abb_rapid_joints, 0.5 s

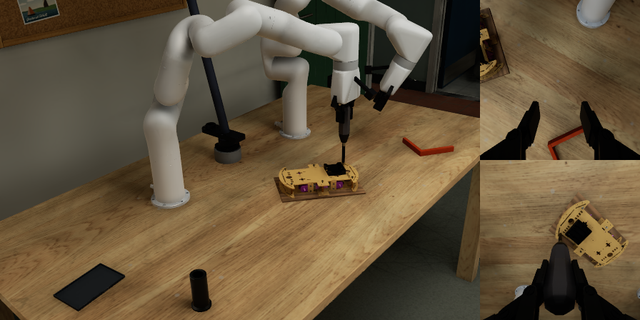R joints 41 21 13 90 -5 68 58, 412 130 226, 0 1 -100, -4 -100 -1, 33. L joints 75 16 -94 122 19 87 1, 400 381 190, -39 -22 -89, -49 87 0, 60. Camera 1227 -1187 815, -63 64 -44, 73 68 -6
T_ROB_R: MoveAbsJ [41.4,21.3,13.3,90.3,-4.7,68.3,57.7], vmax, fine, tool0;
T_ROB_R: g_MoveTo 32.9;
T_ROB_L: MoveAbsJ [75.1,16.1,-93.7,122.1,19.4,87.1,1.3], vmax, fine, tool0;
T_ROB_L: g_MoveTo 59.7;

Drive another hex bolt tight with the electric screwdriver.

T_ROB_R: MoveAbsJ [41.4,21.5,13.3,91.7,-4.8,66.7,57.8], vmax, fine, tool0;
T_ROB_R: g_MoveTo 0.0;
